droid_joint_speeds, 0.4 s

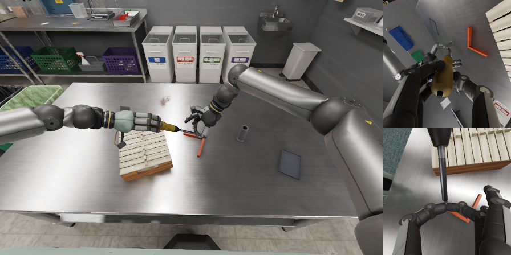R joints 81 24 -84 75 -72 18 124, 572 -6 170, -16 50 -85, 95 31 0, 0, tips 0 -9 129, 23 78 145, 0 5 131, -23 78 145. L joints 103 72 -121 117 -13 24 34, 526 150 273, 27 -86 -44, 47 52 -72, 30, tips 0 19 144, 23 -12 144, 0 -29 146, -23 -14 145. Torso joints 743. Base. Camera 134 3 707, 66 1 -75, 2 -100 0

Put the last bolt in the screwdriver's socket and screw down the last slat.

[0.00, 0.00, 0.00, 0.00, 0.00, 0.00, 0.00, 1.00, 0.000, 0.000, 0.000, 0.000, 0.000, 0.000, 0.000, 0.000, 0.000, 0.000, 0.000, 0.000, -0.05, -0.06, 0.01, -0.02, 0.05, -0.04, 0.01, 0.88, 0.000, 0.000, 0.000, 0.000, 0.000, 0.000, 0.000, 0.000, 0.000, 0.000, 0.000, 0.000, 0.000, 0.000, 0.000, 0.000]
